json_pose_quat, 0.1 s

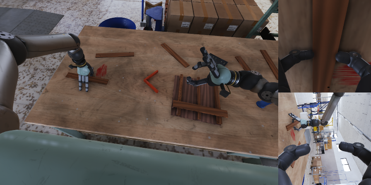R 472 -150 309, 0 100 3, 0 -3 100, 48, tips 0 -34 129, 23 102 129, 0 32 131, -23 101 131. L 600 423 1, -1 0 -100, 100 -8 -1, 35, tips 0 28 129, 23 -98 133, 0 -25 130, -23 -98 134. Base. Camera 122 9 697, 51 7 -86, 14 -99 0
{"right": {"position": [0.472, -0.150, 0.309], "rotation": [0.000, 0.000, -0.697, -0.717], "gripper": 0.048, "thumb": [0.000, -0.034, 0.129], "index": [0.023, 0.102, 0.129], "middle": [0.000, 0.032, 0.131], "ring": [-0.023, 0.101, 0.131]}, "left": {"position": [0.600, 0.423, 0.001], "rotation": [0.004, -0.733, -0.680, 0.005], "gripper": 0.035, "thumb": [0.000, 0.028, 0.129], "index": [0.023, -0.098, 0.133], "middle": [0.000, -0.025, 0.130], "ring": [-0.023, -0.098, 0.134]}, "base": [0.000, 0.000, 0.000]}

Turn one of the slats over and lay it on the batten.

{"right": {"thumb": [0.000, -0.034, 0.130], "middle": [0.000, 0.033, 0.131], "ring": [-0.023, 0.103, 0.129]}, "left": {"position": [0.600, 0.423, -0.001], "rotation": [0.004, -0.733, -0.680, 0.004], "gripper": 0.020, "thumb": [0.000, 0.012, 0.122], "index": [0.023, -0.091, 0.138], "middle": [0.000, -0.002, 0.118], "ring": [-0.023, -0.091, 0.138]}}
